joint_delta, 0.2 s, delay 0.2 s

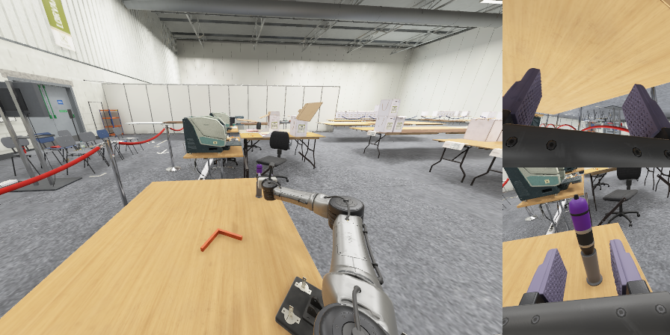R joints 87 116 -94 79 -4 -43 -81, 169 -977 964, 17 -99 0, -99 -17 0, 52. L joints 50 69 -31 127 97 -86 -8, 422 293 909, 25 -43 -87, 87 50 0, 94. Torso joints 136. Base. Head -85 19. Camera 168 -93 1328, 8 -94 -33, -100 -9 0

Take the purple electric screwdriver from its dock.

R506421496335497591506500 L501500500500501499500500 B500500500
